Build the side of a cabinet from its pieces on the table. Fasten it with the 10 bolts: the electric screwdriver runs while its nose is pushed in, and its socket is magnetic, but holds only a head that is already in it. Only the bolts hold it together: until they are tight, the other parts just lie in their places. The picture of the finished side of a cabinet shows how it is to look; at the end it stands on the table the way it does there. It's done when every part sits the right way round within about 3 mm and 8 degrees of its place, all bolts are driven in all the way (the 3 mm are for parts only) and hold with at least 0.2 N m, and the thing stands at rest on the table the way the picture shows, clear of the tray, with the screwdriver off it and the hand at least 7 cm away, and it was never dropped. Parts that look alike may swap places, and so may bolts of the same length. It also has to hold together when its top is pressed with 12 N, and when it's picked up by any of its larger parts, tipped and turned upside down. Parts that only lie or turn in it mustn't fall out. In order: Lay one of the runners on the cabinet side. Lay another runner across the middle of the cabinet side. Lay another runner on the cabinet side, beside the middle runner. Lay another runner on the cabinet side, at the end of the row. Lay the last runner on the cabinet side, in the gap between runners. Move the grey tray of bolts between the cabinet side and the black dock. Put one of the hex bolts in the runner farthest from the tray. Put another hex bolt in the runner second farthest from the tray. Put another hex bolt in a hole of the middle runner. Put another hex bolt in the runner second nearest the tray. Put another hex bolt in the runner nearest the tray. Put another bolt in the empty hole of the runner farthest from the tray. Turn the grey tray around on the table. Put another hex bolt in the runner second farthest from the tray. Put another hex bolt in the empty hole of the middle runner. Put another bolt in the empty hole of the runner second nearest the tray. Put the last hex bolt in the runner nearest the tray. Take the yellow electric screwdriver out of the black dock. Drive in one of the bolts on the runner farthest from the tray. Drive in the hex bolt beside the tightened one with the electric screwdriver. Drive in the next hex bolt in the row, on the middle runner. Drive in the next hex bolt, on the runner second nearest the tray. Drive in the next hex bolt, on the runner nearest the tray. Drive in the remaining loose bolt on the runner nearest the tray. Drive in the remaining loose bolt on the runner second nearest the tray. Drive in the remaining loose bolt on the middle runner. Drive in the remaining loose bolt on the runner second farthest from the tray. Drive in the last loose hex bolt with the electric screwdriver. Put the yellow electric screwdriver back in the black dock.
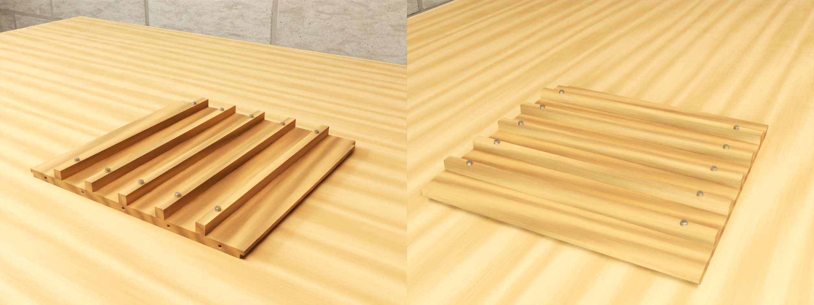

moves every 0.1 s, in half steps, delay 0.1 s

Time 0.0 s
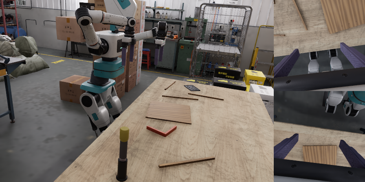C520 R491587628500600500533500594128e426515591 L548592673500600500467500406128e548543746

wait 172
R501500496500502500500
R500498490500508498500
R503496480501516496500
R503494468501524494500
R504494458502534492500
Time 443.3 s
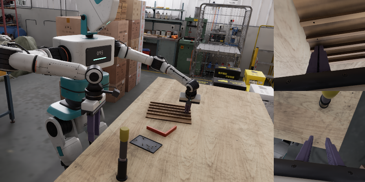C520 R466625452499600500477500403038e392546447 L599660606509587549402500518002e542583627

hold
hold
hold
hold
hold
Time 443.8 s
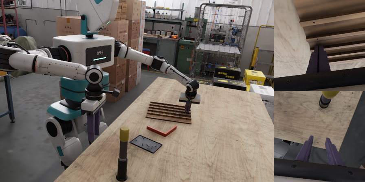C520 R466625452499600500477500403038e392546447 L599660606509587549402500518002e542583627

hold
hold
hold
hold
hold
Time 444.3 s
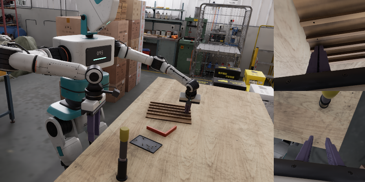C520 R466625452499600500477500403038e392546447 L599660606509587548402500518002e542583627

hold
hold
hold
hold
hold
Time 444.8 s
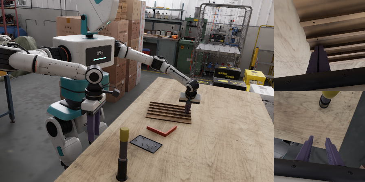C520 R466625452499600500477500403038e392546447 L599660606509587549402500518002e542583627

hold
hold
hold
hold
hold
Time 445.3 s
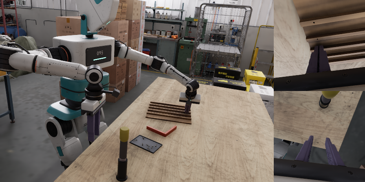C520 R466625452499600500477500403038e392546447 L599660606509587549402500518002e542583627

hold
hold
hold
hold
hold
hold
hold
hold
hold
hold
hold
hold
hold
L500502500
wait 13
L500500500500500500514
L500500500500500500511
hold
hold
hold
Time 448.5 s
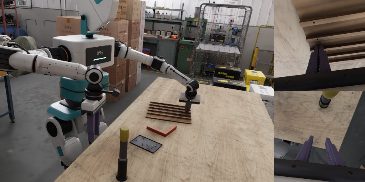C520 R466625452499600500477500403038e392546447 L599660606509587548402500518014e542583627

hold
hold
hold
hold
hold
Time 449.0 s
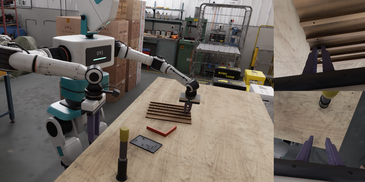C520 R466625452499600500477500403038e392546447 L599660606509587548402500518013e542583627

hold
hold
hold
hold
hold
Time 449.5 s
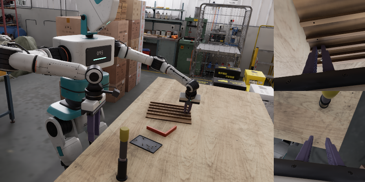C520 R466625452499600500477500403038e392546447 L599660606509587548402500518013e542583627

hold
hold
hold
hold
hold
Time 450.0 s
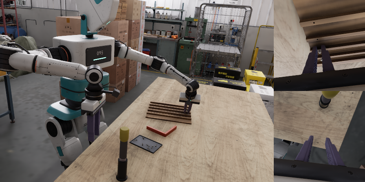C520 R466625452499600500477500403038e392546447 L599660606509587548402500518013e542583627

hold
hold
hold
hold
hold
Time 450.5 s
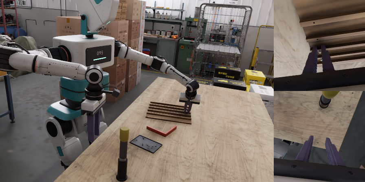C520 R466625452499600500477500403038e392546447 L599660606509587548402500518013e542583627

hold
hold
hold
hold
hold
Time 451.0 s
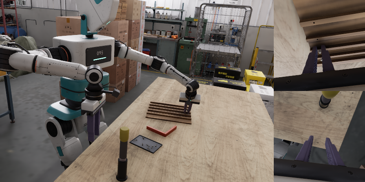C520 R466625452499600500477500403038e392546447 L599660606509587548402500518013e542583627

hold
hold
hold
hold
hold
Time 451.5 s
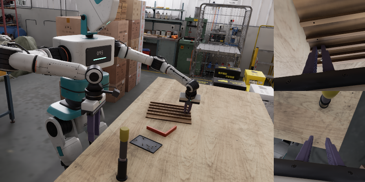C520 R466625452499600500477500403038e392546447 L599660606509587548402500518013e542583627

hold
hold
hold
hold
hold
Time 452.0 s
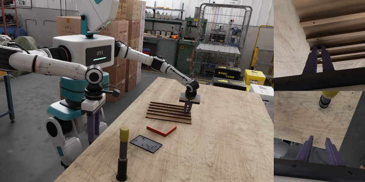C520 R466625452499600500477500403038e392546447 L599660606509587548402500518013e542583627

hold
hold
hold
hold
hold
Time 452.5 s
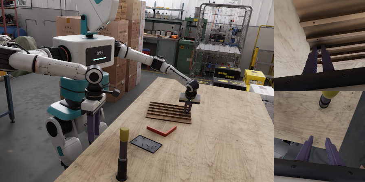C520 R466625452499600500477500403038e392546447 L599660606509587548402500518013e542583627

hold
hold
hold
hold
hold
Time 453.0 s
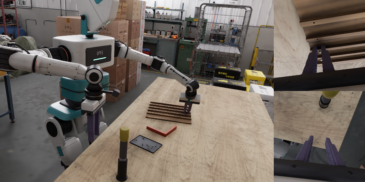C520 R466625452499600500477500403038e392546447 L599660606509587548402500518013e542583627

hold
hold
L499494496
L498484491
L496474483498500500500
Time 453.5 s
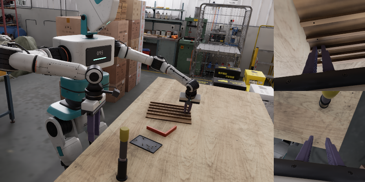C520 R466625452499600500477500403038e392546447 L599659606509587548402500518013e542583627

L491468475496500501500
L480470463489500504500
L467476449485502505500e504484511
L454484432476502507500
L448492416469502509500
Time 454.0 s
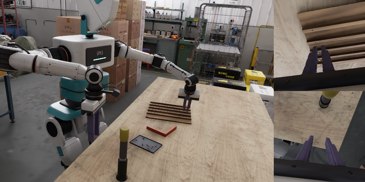C520 R466625452499600500477500403038e392546447 L593652595508591540402500519013e543579628

L445498411467502511500
L445498407467504511500
L445498407467504511500
L443498407467504511500
L443500409465502510500e496512507
